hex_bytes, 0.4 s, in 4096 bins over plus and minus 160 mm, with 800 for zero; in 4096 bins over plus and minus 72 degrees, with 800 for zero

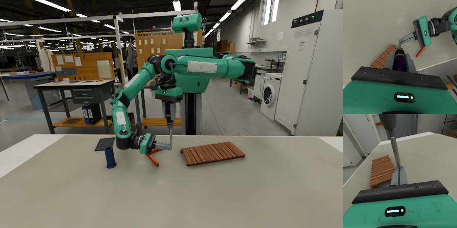R -24 388 653, 98 17 -10, -10 0 -100, 1. L -16 240 651, 1 100 0, -75 1 66, 29. Base. Camera 515, -1 33 94, 100 4 0

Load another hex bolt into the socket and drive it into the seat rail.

800800800800800800F967F47F78017FE806450FF3800800800
